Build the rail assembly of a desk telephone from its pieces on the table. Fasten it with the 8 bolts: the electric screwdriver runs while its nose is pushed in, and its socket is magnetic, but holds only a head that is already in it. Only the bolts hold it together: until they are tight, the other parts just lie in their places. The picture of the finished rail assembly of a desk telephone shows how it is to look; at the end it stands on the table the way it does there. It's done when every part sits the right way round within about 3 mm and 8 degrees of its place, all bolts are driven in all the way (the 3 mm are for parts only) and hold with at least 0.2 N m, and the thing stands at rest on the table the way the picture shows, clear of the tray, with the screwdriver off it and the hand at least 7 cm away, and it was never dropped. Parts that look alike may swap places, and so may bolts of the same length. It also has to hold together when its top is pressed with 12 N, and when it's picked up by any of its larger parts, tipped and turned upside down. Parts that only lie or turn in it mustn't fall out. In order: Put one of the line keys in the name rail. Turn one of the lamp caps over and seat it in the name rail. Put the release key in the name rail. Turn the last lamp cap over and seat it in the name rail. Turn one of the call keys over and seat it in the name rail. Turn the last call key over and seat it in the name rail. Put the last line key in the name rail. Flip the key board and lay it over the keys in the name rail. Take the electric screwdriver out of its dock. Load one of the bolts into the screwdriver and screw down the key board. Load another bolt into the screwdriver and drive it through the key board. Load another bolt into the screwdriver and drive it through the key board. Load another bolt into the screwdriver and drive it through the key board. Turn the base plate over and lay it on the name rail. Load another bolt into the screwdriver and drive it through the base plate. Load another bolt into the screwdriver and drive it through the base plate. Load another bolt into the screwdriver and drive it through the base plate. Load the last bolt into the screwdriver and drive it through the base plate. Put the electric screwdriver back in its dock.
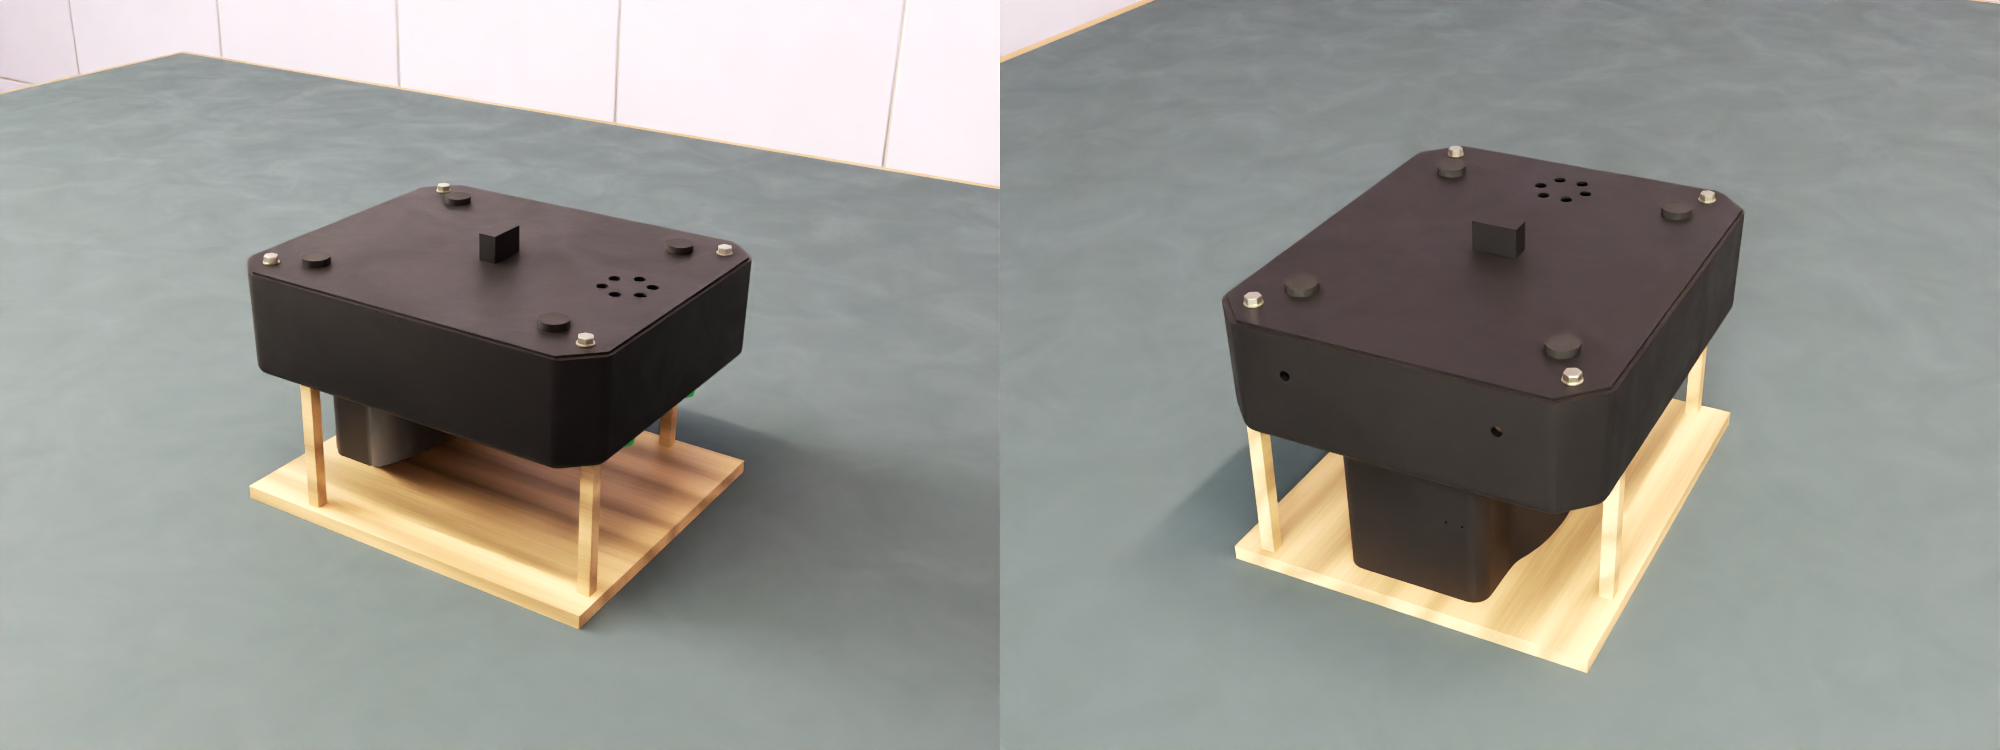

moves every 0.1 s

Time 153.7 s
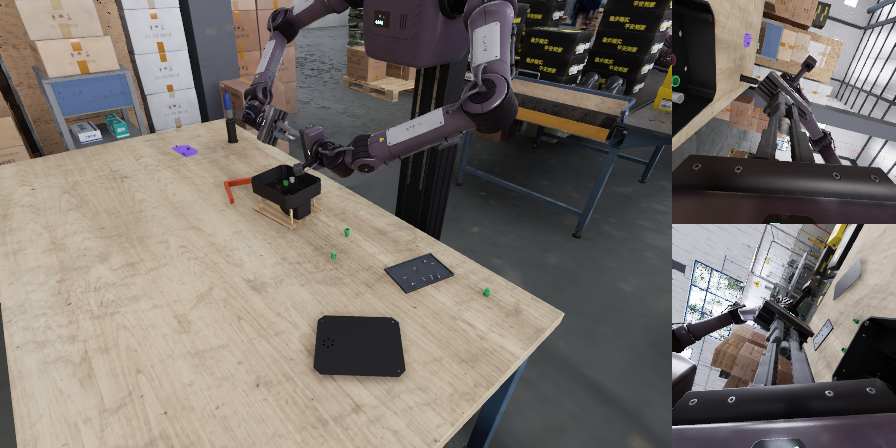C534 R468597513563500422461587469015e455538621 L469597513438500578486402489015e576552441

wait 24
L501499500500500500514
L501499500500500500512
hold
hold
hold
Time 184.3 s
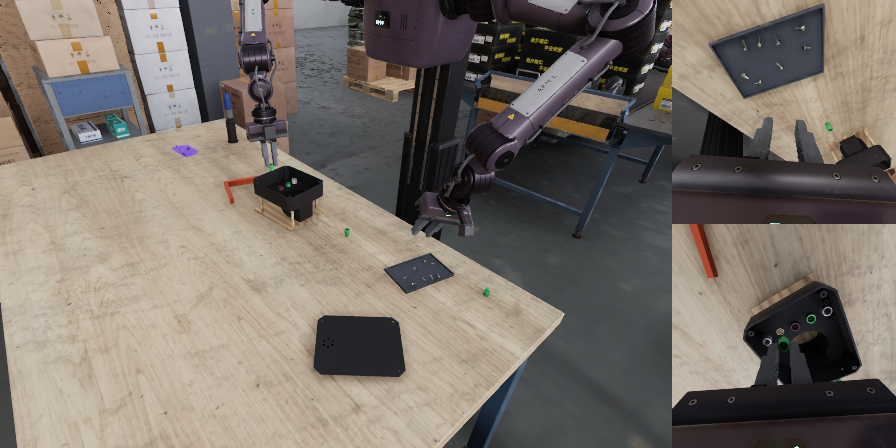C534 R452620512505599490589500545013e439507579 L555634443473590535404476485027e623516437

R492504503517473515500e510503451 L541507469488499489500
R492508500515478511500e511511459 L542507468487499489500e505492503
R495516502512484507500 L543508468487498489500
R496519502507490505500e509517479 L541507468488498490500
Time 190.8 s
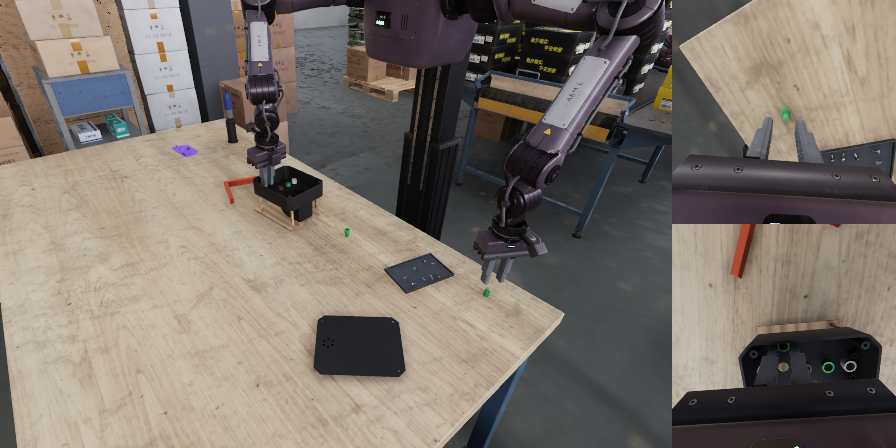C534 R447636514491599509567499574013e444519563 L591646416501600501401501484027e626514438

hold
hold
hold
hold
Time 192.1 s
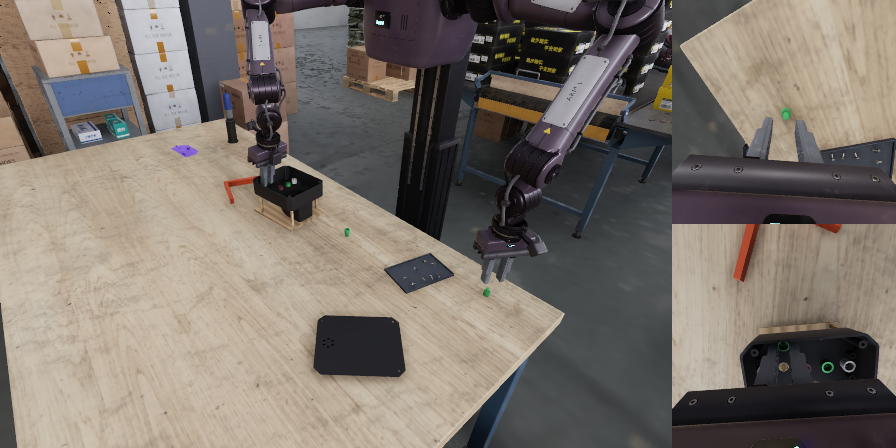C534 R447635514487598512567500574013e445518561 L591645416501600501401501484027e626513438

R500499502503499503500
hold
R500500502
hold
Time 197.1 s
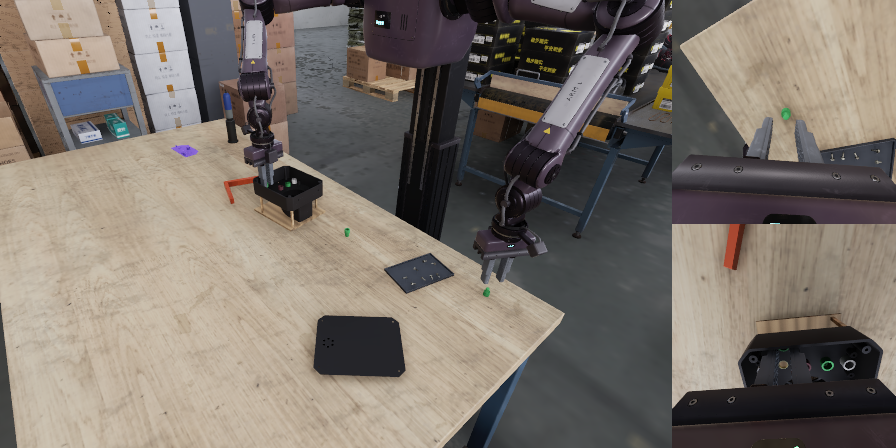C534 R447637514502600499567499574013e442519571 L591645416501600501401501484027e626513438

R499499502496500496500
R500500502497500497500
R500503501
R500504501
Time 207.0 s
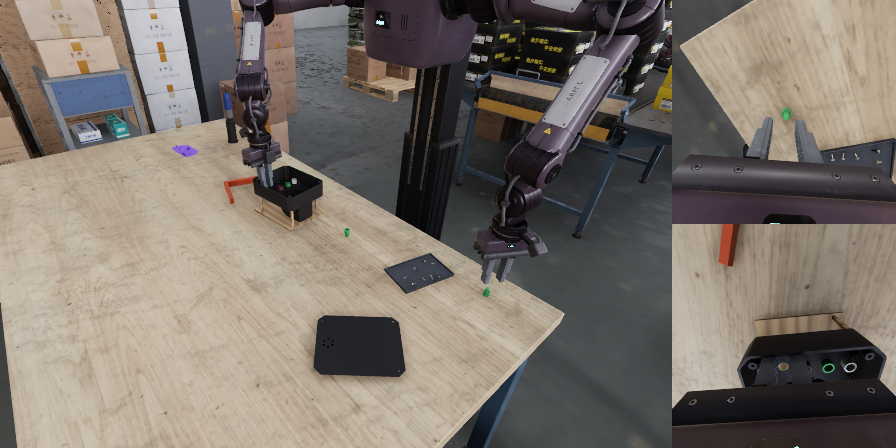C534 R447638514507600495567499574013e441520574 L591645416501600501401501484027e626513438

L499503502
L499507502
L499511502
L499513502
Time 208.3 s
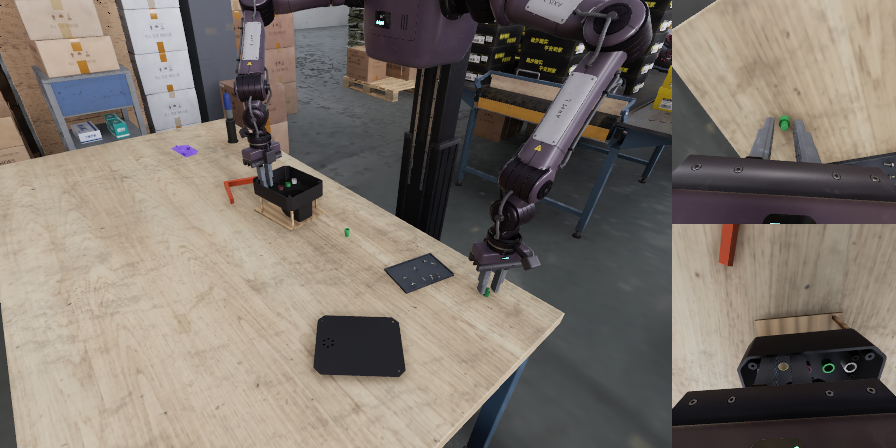C534 R447638514507600495567499574013e441520574 L590653416501600501401501484016e622519437

hold
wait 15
R500501502500500500514
R500501502500500500506
hold
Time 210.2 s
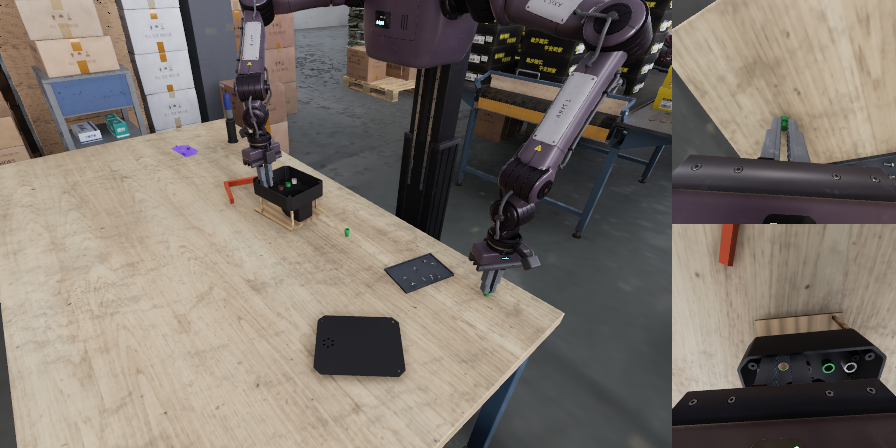C534 R447638514507600495567499574013e441520574 L590653416501600501401501484007e622519437

hold
R501500501
R501496501 L500496501
R501492501 L500492501
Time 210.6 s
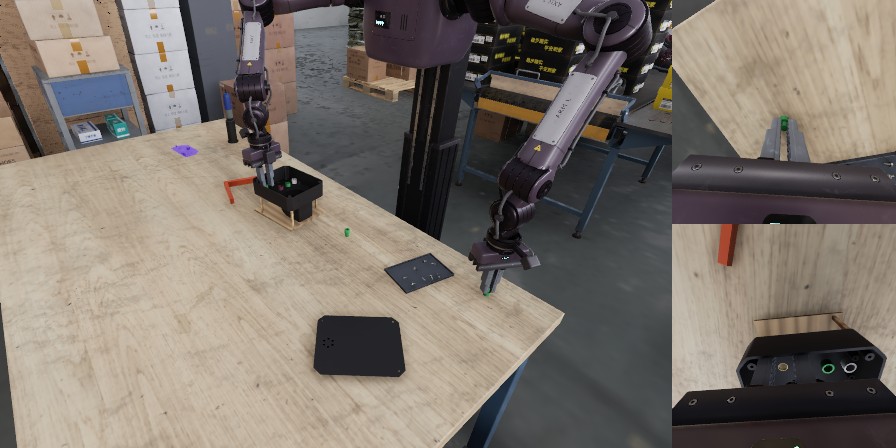C534 R447638514507600495567499574019e441520574 L590653416501600501401501484007e622519437

R501487500 L498486502501500501500
R501481500499500500509 L494480505502500502500
R503475499497500498500 L485477513505499504500
R506473498495500496500 L475476521509499507500
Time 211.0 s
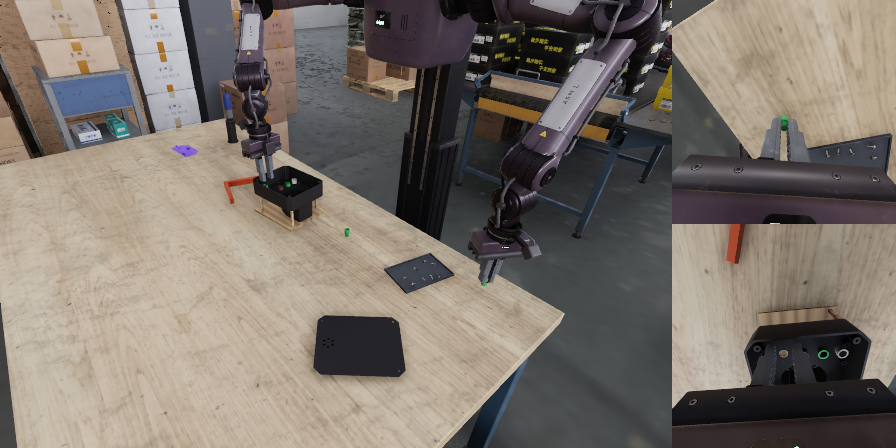C534 R448630513508599493567500574019e440515578 L586645419497600505401498483007e626514438

R511474497491501491500 L466477527512498509500
R517476495485502486500 L459479531514498510500
R522478491479503482500 L456480533515498511500
R527478489474504477500 L455480534516498512500
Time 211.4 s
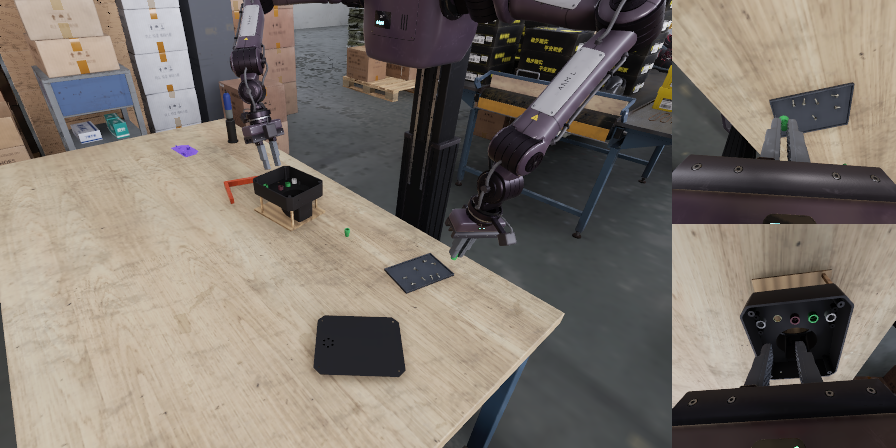C534 R455619510526592471570503572028e439514593 L569636431482595524403487479007e626513438

R529477488471504474500 L455480534516498512500
R528476489471503475500 L455480534516498512500
R528475489472503474500 L456480533516498512500
R527473489471503472500 L456480533516499512500
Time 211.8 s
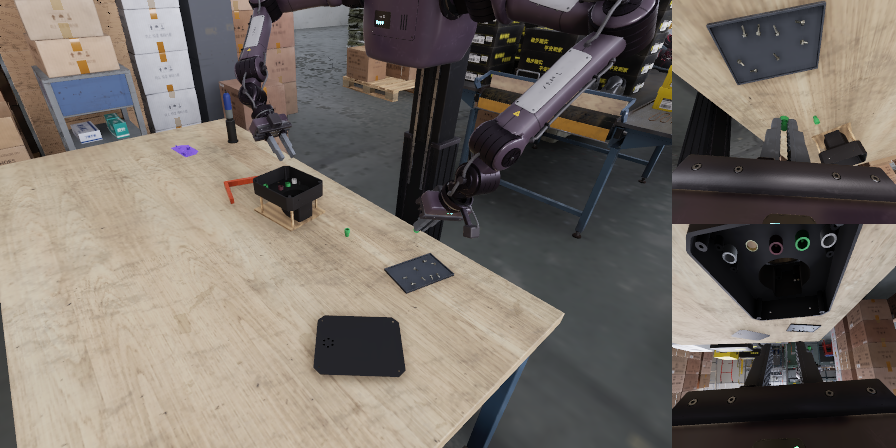C534 R467609505554556437575503566028e444522610 L549627446464582545407475471007e623516437

R524474491473502474500 L458480532516499511500
R522477493476502478500 L460481531515498510500e486510494
R520482493481501482500 L460480531515498510500
R518487493486501487500 L458478531516499511500
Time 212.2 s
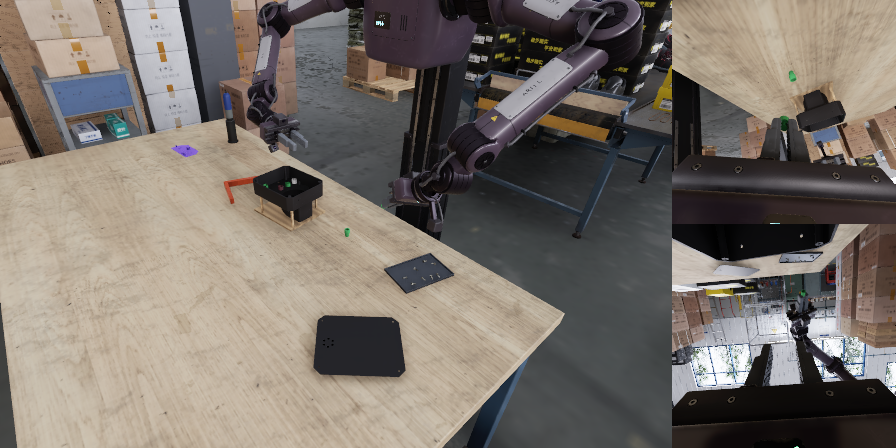C534 R477599501563511423577500564028e449534612 L530618459451562562413469462007e617521434

R515492492491501492500 L459479532516499511500
R512497492496500496500 L459479532516499511500
R508499493e499503491 L460478532516499511500
R506500496 L460477531516499511500
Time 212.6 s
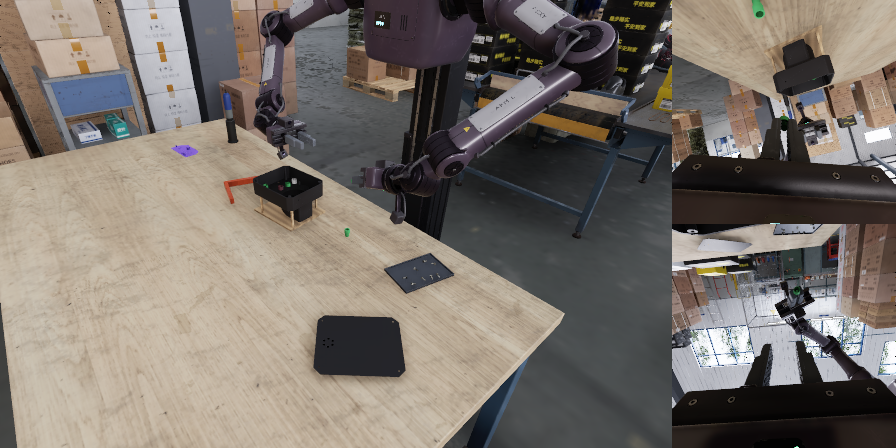C534 R482597497563500423577499563028e450539610 L511609473442536573419465453007e609529433

L459477530516498511500
L460478530516499510500
L465481527514499509500
L473485522510499507500
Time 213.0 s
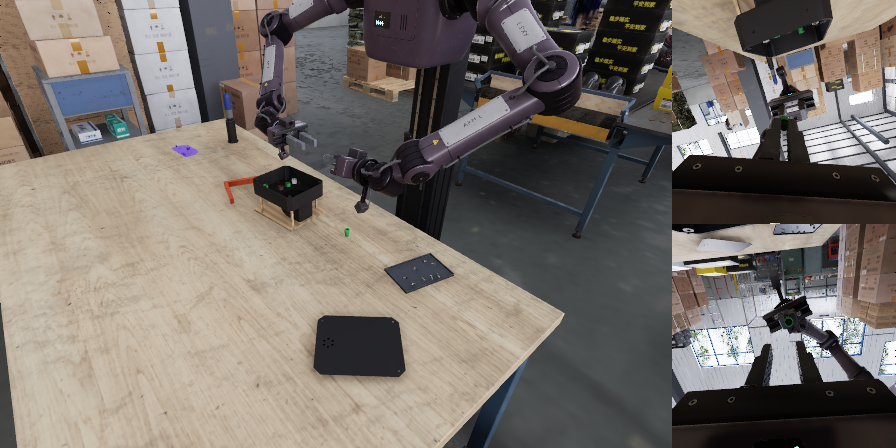C534 R482597497563500423577499563028e450539609 L493600485438508578425465444007e600542436

L483490516507499505500
L491494509
L497497504501500501500
hold
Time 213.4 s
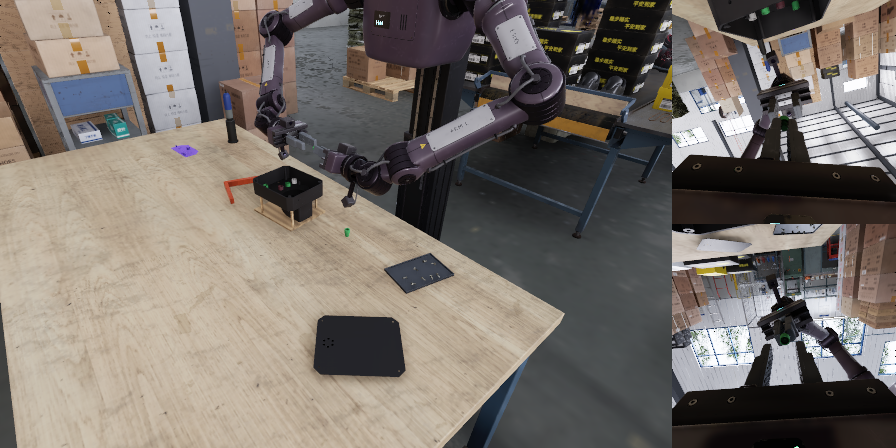C534 R482597497563500423577499563028e450539609 L488597490437500578427466441007e597546438

hold
R501500500
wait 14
R502499500
R503498499
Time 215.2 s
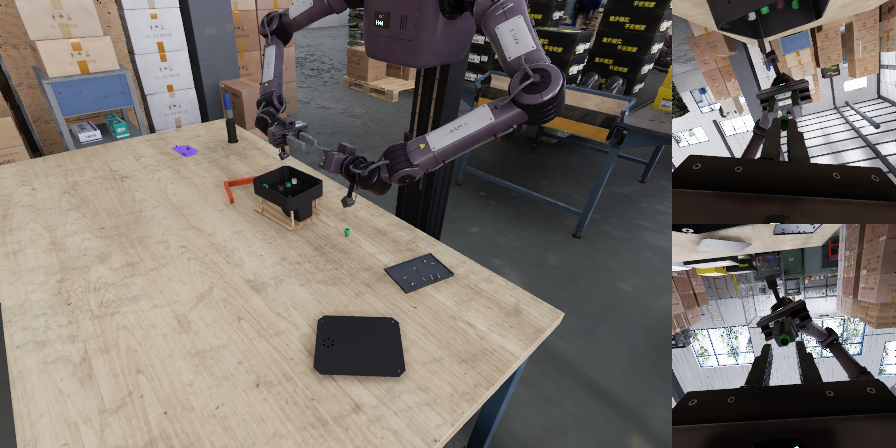C534 R483597496563500423577499563028e450539609 L488597490437500578427466441007e597546438

R506498496
R508498493
R508498491
R507498492
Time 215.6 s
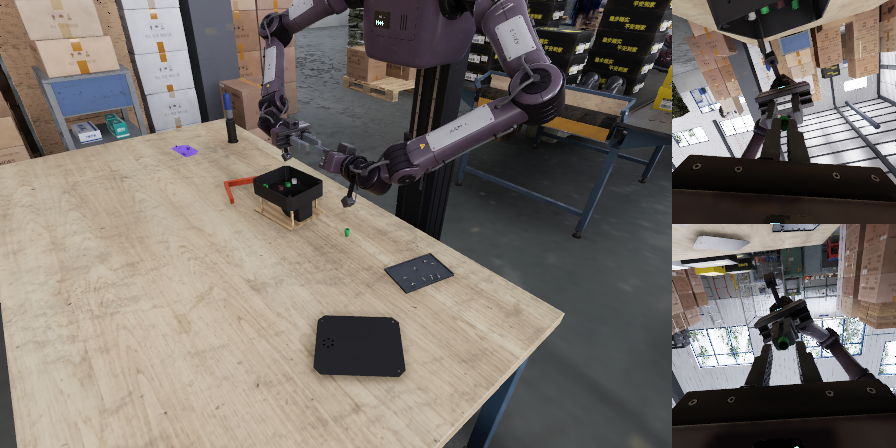C534 R486596493563500423577499563028e450540607 L488597490437500578427466441007e597546438

R506499494
R504499497
R502499499
hold
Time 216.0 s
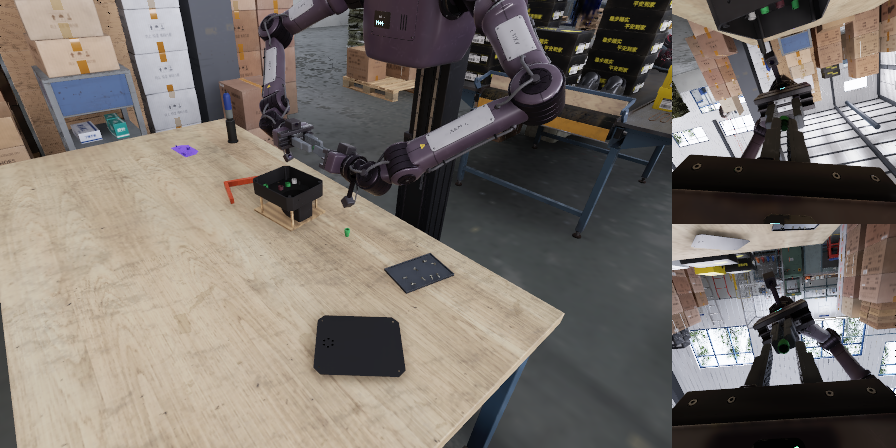C534 R487596491563500423577499563028e450541606 L488597490437500578427466441007e597546438

R501499501500500500472
hold
hold
hold
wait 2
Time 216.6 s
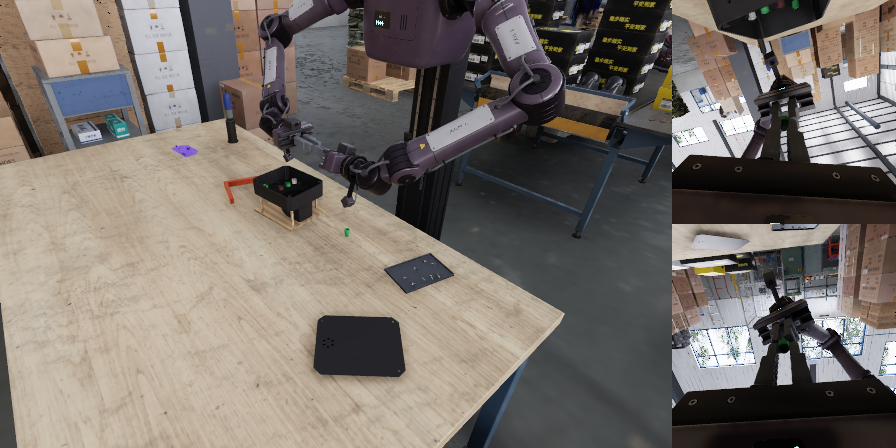C534 R487596491563500423577499563013e450541606 L488597490437500578427466441007e597546438

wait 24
L501500500500500500520
hold
hold
hold
L501499501
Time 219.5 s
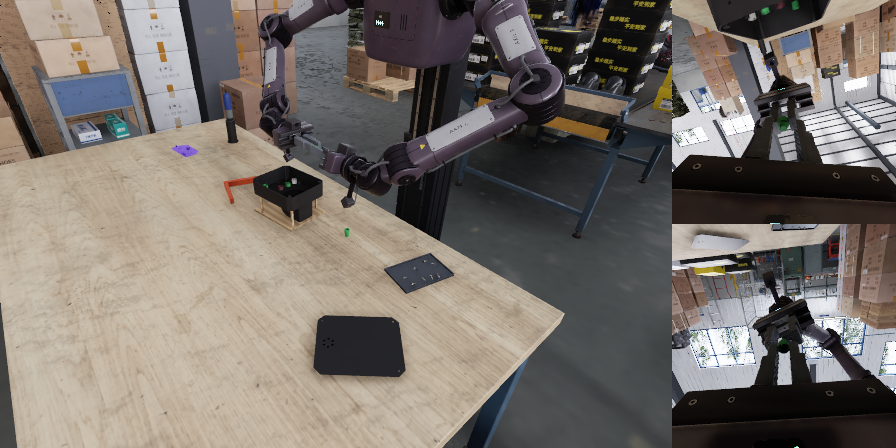C534 R487596491563500423577499563013e450541606 L488597490437500578427466441027e597546438

hold
hold
R499499502 L502499499
R497500505500500501500 L504499495
R495502507503500503500 L509499490
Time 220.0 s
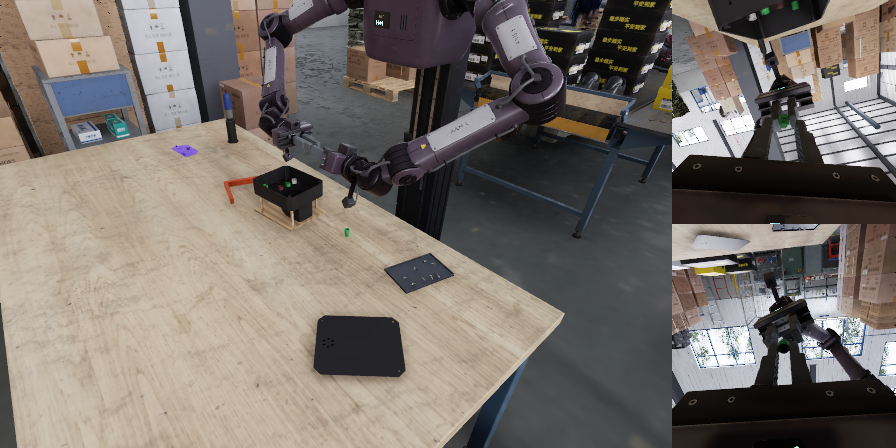C534 R486596492563501423577500563013e450540607 L489597489437500578427466441027e597546438

R493504509507500507500 L515499483
R491508512512500513500 L523499475
R489512515518500518500 L529499468
R487516516523500522500 L533499463
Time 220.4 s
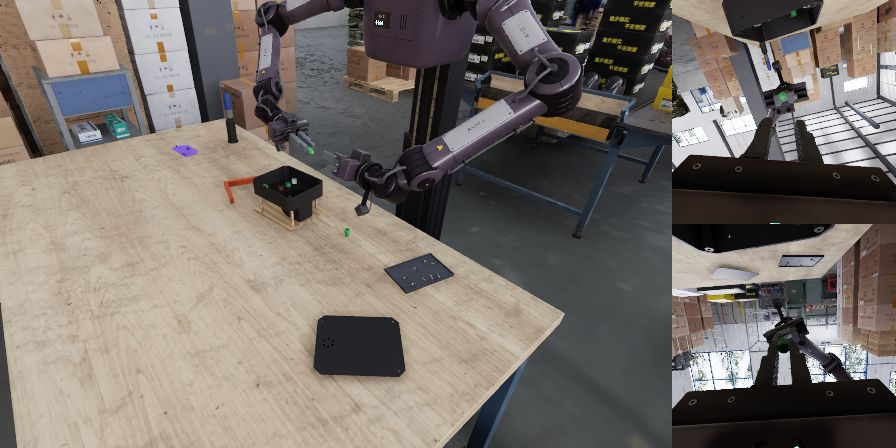C534 R482600497561526425577502563013e446530611 L498596478437500578427466441027e603541436

R485518517525499525500 L535499460
R483518519526498525500 L536499457
R481517519527498525500 L535499455
R481515519526498524500 L534500456
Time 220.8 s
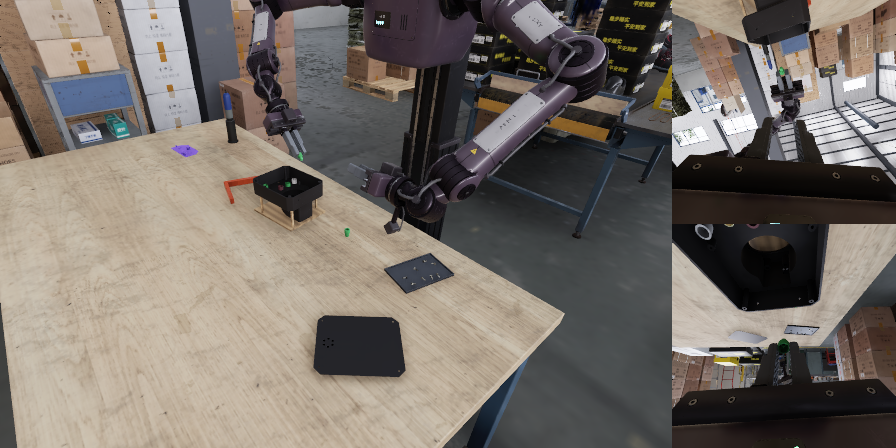C534 R474608505543572445574506566013e443519609 L514596458437500578427466441027e610534435

R482514519526498523500 L532499459
R482514521527498523500e490484454 L528499466
R482513522527498523500 L523499475
R482512521527497523500 L516499485
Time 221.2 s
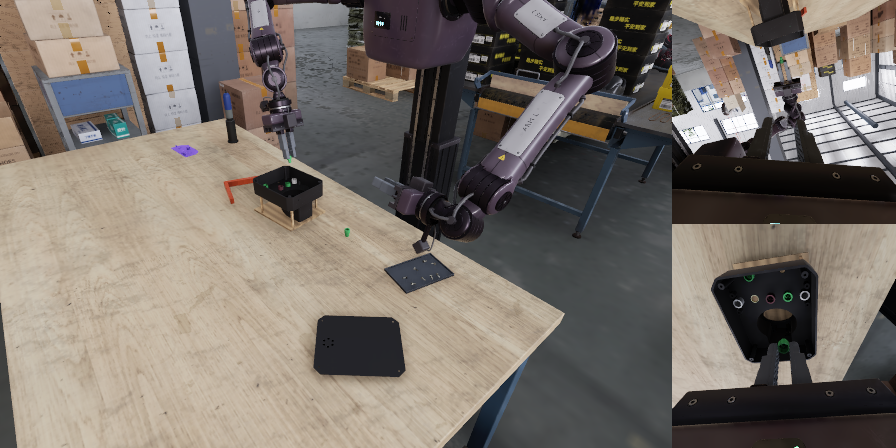C534 R465614514513597481570505571013e439512591 L526596442437500578427466441027e611530434

R483510520525497521500 L509499493
R485510517520498516500 L504499498
R489511513514499511500
R494512510508500506500
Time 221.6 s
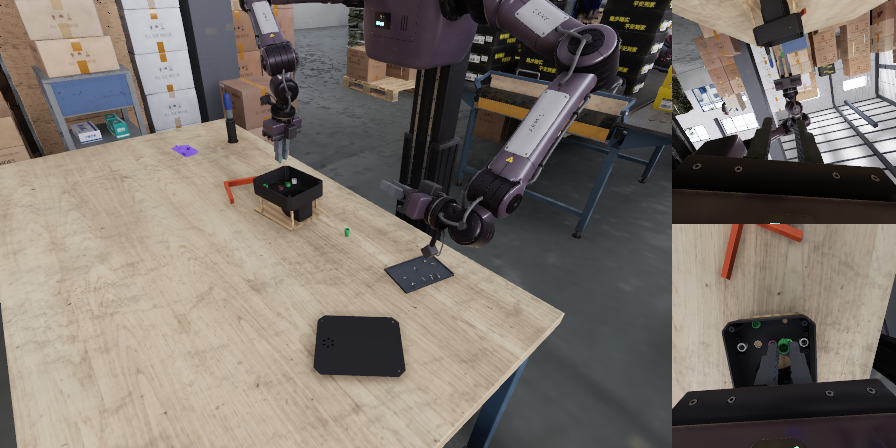C534 R458619521488599512567500575013e441512570 L529596440437500578427466441027e612529434

R497510506503500503500
R498508504
R499505503
hold
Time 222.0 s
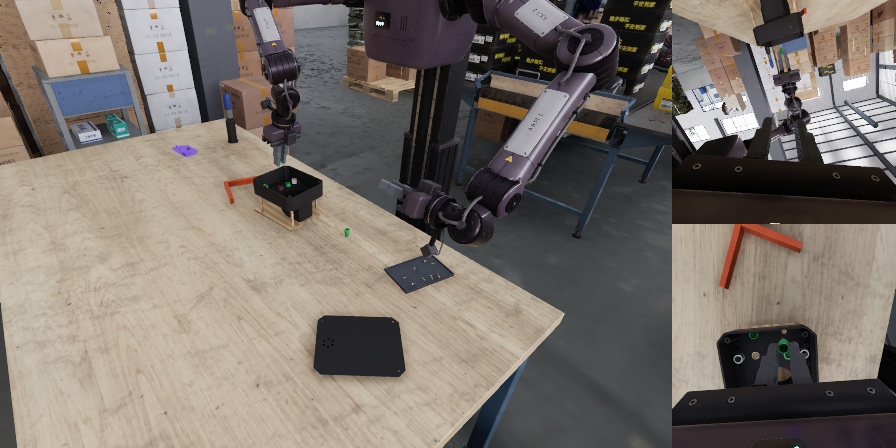C534 R457622523485598514567499575013e442513568 L529596440437500578427466441027e612529434

hold
R501500501
hold
R500500501
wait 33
R500501502
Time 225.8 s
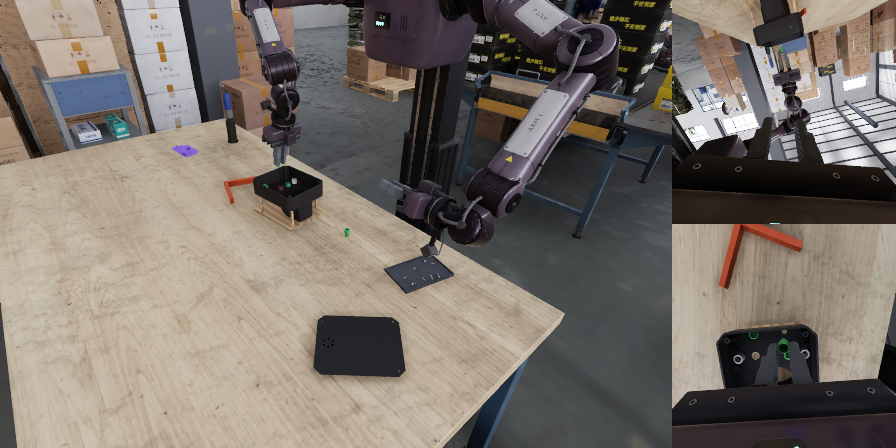C534 R457623523485598514567499575013e442514568 L529596440437500578427466441027e611529434

R499503503501500500500
R499508503501500501500
R499512503
R498514503501500501500
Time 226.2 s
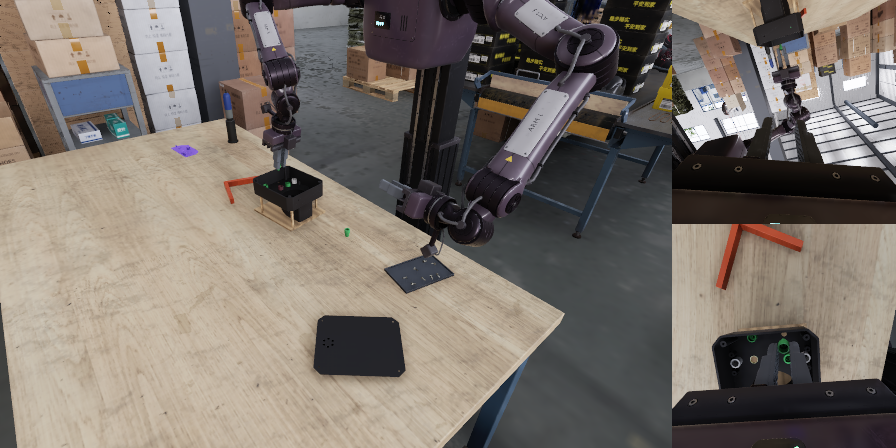C534 R456626523484598515567499575013e442516567 L529596440437500578427466441027e611529434

R498516503
R499515503
R499513504
R499510503
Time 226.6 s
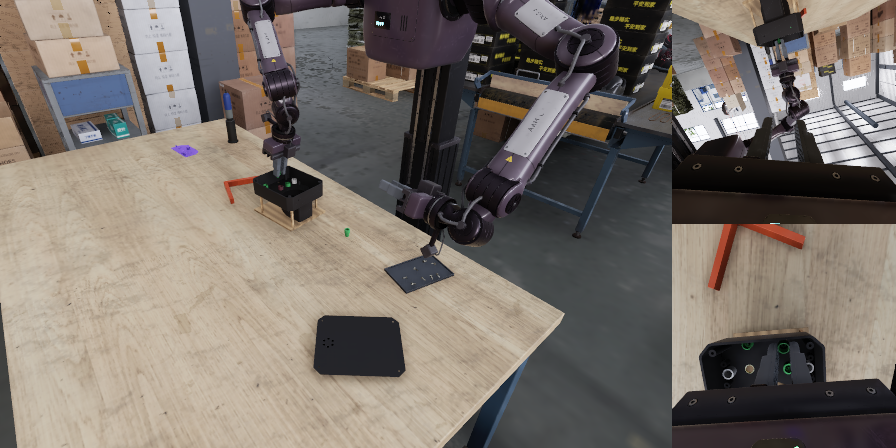C534 R455633524484597516567499575013e443519566 L529596440437500578427466441027e611529434

R500506502
R500502501
hold
hold
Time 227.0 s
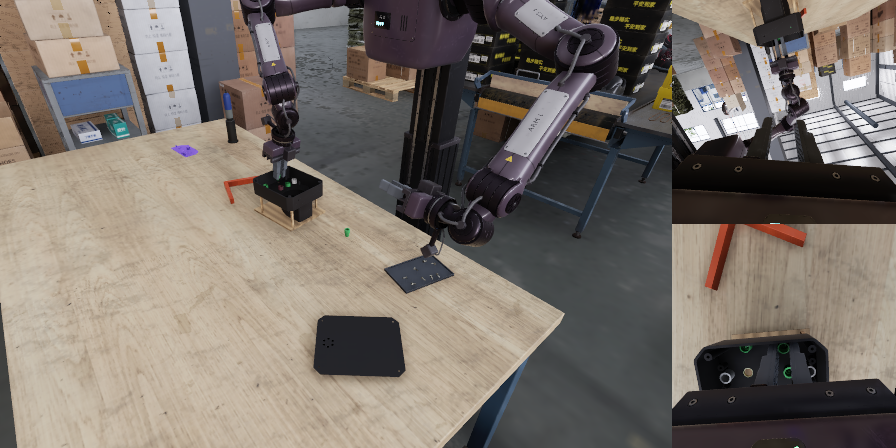C534 R455635524484597516567499575013e444520565 L529596440437500578427466441027e611529434

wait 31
R501501501
R501502501499500500500
R501503501
R500503501
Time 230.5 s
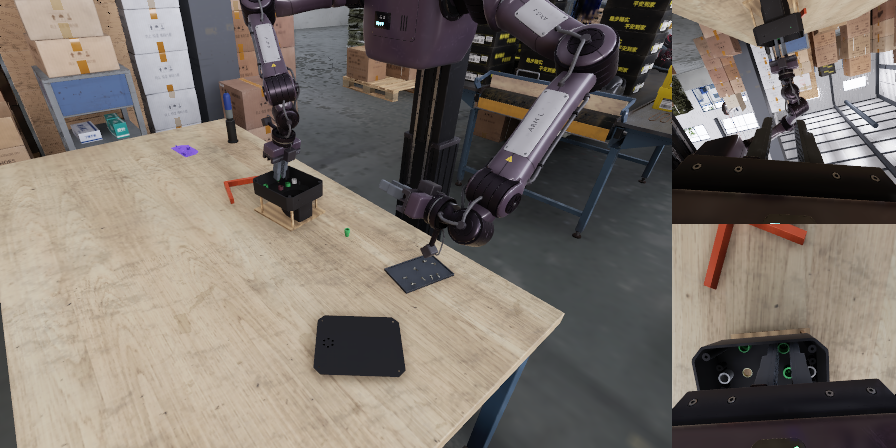C534 R455636524484597516567499575013e444521566 L529596440437500578427466441027e611529434

R500503501
R500503501
hold
R500501501
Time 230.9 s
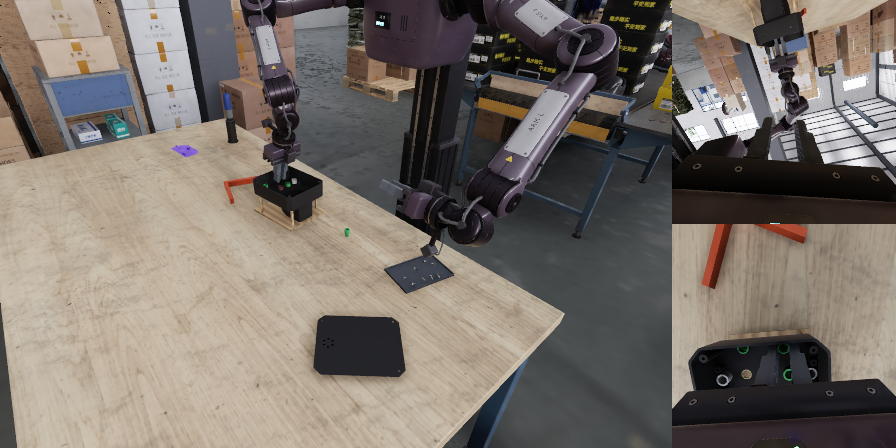C534 R455637524484597516567499575013e444522565 L529596440437500578427466441027e611529434

R501501501
R502501500
hold
R502501500
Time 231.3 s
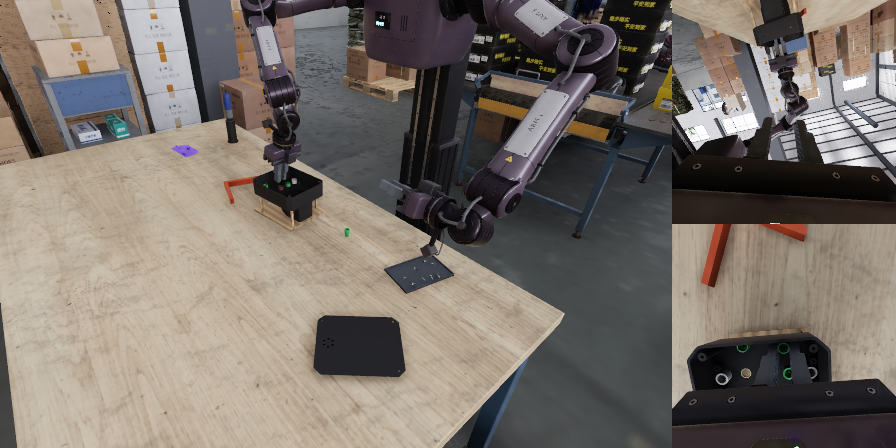C534 R456637524484597515567499575013e444522565 L528596440437500578427466441027e611529434

R501500501498500499500
R501500501496500497500
R501500501495500495500
R501500501495500494500
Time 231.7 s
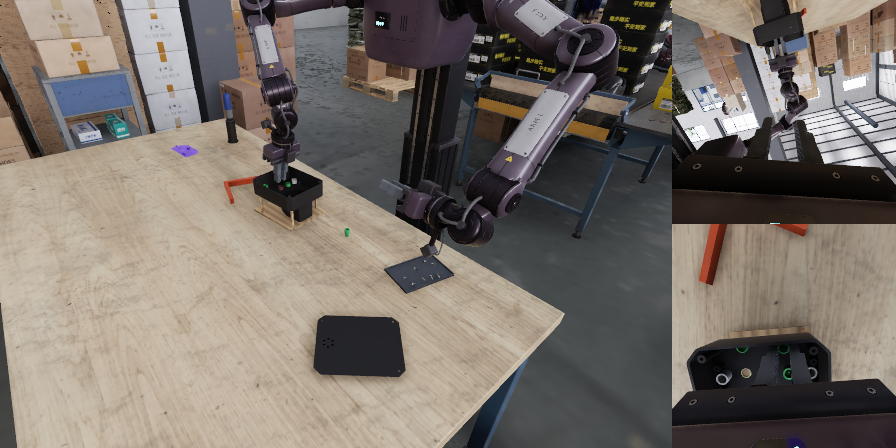C534 R456637524487599511567500575013e443521569 L528596440437500578427466441027e611529434

R501500502495500493500
R501500502495500494500
R501500502495500495500
R500500502496500495500
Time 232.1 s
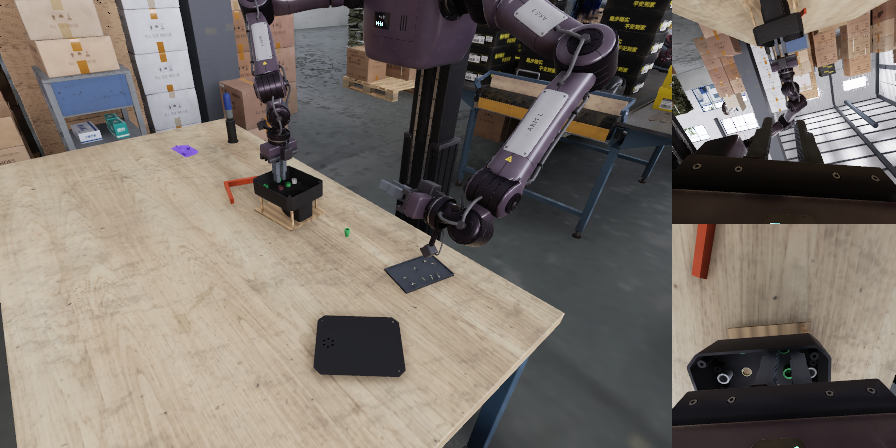C534 R455638524496600504567500575013e441521576 L528596440437500578427466441027e611529434

R500501502497500497500
R500503501
R500504501
R501503501
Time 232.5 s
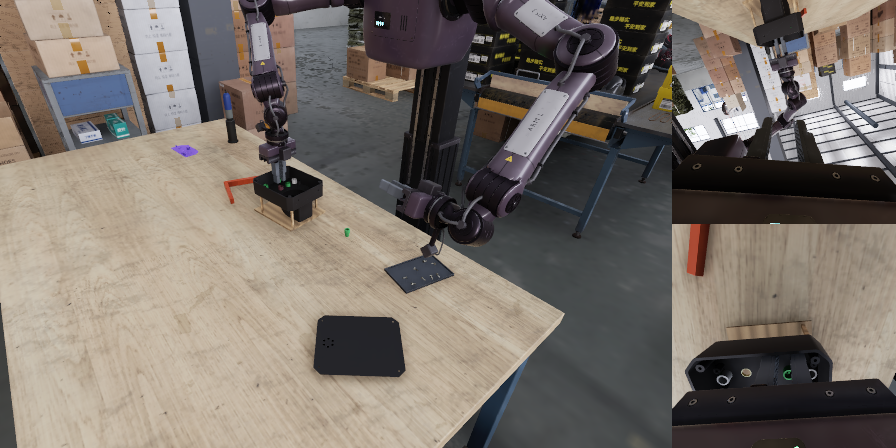C534 R455639524499600501567500575013e441521578 L529596440437500578427466441027e611529434

hold
hold
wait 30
R500501501500500500515
R500501501500500500506
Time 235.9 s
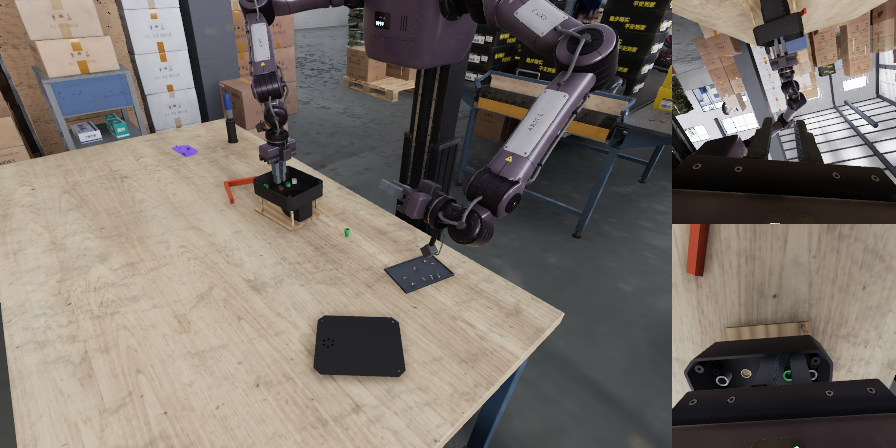C534 R455639524499600501566500575013e441521578 L529596440437500578427466441027e611529434

hold
hold
hold
R500500502
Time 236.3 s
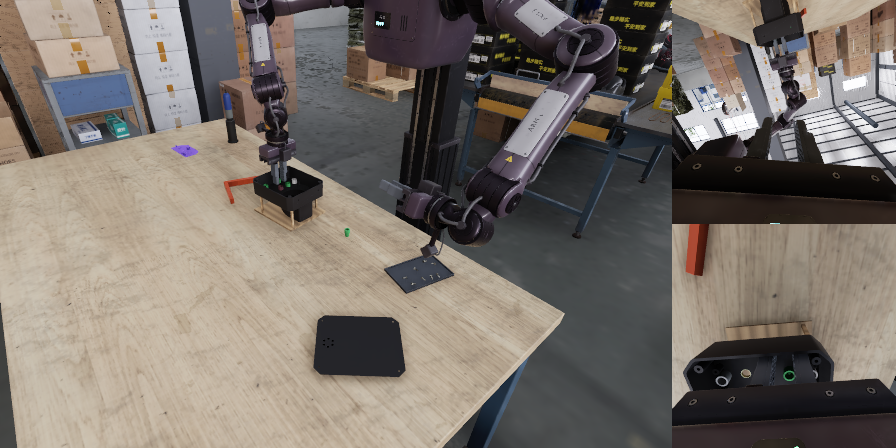C534 R455639524499600502566500575019e441521578 L529596440437500578427466441027e611529434

L500500502
R501497502 L498503504498500498500
R501494502 L496507508494500495500
R500488500 L492513514488500491500
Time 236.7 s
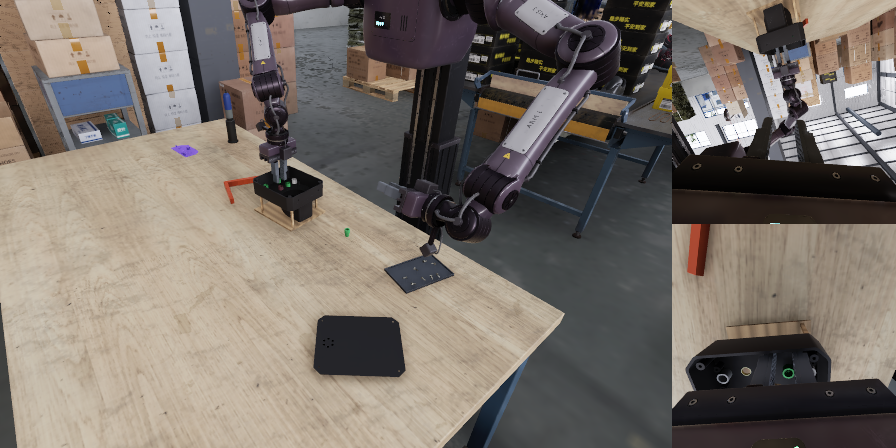C534 R456637524499600501567500575019e441521578 L527599442438508578425466443027e611528434

R501482500e498488500 L489522521483500487500
R501481500 L486529527477500482500e496481494
R502483501 L484534530473500479500
R501487501 L484536529471500478500
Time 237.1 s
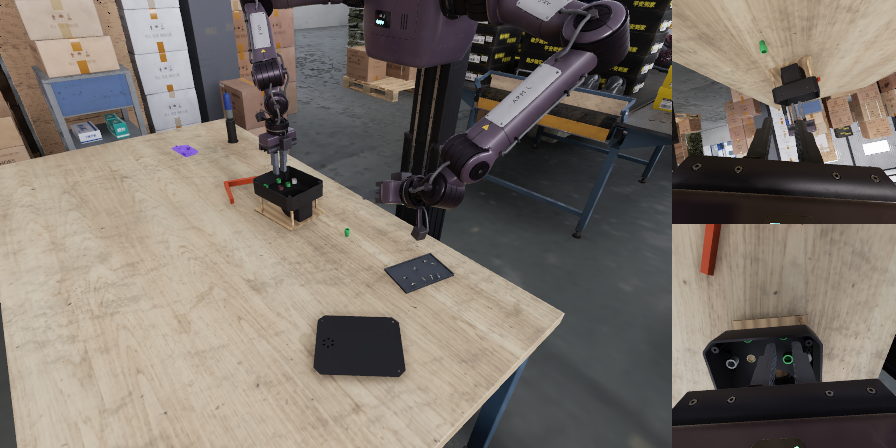C534 R456630524499600501566500575019e440516579 L520613454446551567416471455027e610521431

R500491501 L484536528471500477500
R500495501 L483536528470500476500
R500498501 L484536529469500475500e446513491
L486534527469500476500
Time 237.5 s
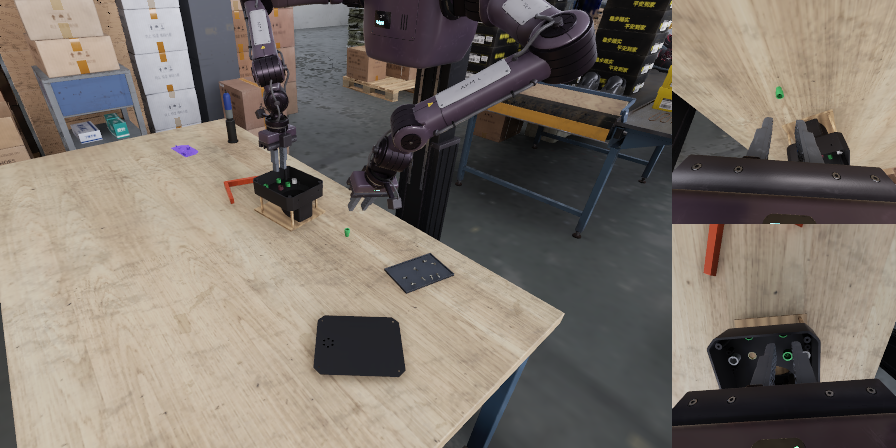C534 R456628524498600501567500575019e440515580 L513629467474590535407486466027e596524428

L487531522471501478500
L490527519476500482500
L492523516481500487500
L496520511488500491500
